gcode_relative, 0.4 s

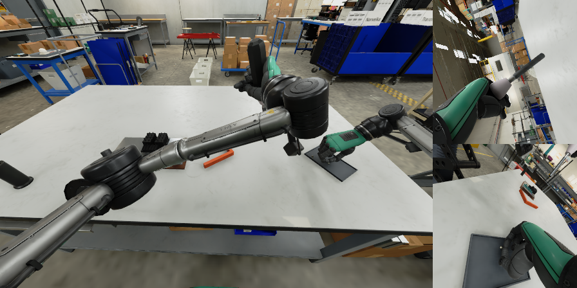R 561 -400 7, 0 7 -100, -5 100 7, 0, tips 17 39 106, 19 52 108, 7 44 70, -10 41 62, -22 40 56. L 583 -51 281, 66 69 -29, -75 64 -18, 0, tips 15 -62 116, 21 -47 118, 3 -29 113, -9 -36 73, -23 -36 70. Base. Head 2 29. Camera 200 2 434, 73 2 -69, 3 -100 -1

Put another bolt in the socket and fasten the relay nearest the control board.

T1 G91 G1 X1.5 Y15.3 Z37.1 A-0.4 B6.1 C-4.4 S0.0
T2 G91 G1 X0.0 Y0.0 Z0.0 A0.0 B0.0 C0.0 S0.6
